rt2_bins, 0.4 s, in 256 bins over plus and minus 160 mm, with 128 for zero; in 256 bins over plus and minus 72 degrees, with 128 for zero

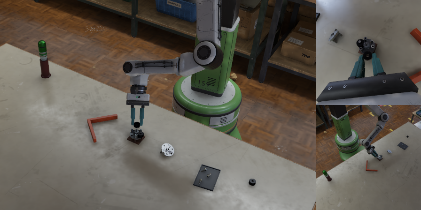R 693 -119 44, 60 23 -77, 36 -93 0, 25. Base. Camera 2071 450 1349, -73 -26 -63, -37 93 5

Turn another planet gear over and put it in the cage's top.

0 135 131 123 128 128 127 255 128 128 128
